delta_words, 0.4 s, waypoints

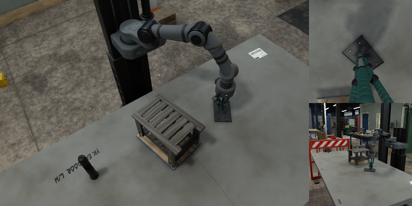R 289 1212 859, 0 100 0, 100 0 -5, 14. Base. Camera 1242, -7 80 60, 100 8 0

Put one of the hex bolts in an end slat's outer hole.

R left 4 down 13 near 4 tipaway 0 open 1 B500500500
